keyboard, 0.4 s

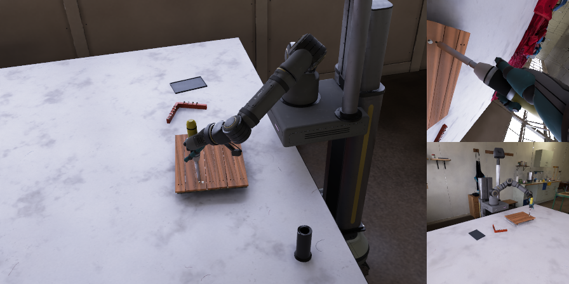R -125 869 1191, -26 46 85, -92 15 -36, 0, tips 56 80 65, 17 27 67, 4 22 54. Base. Camera 1802, -4 59 80, 100 6 0

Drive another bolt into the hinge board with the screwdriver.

-
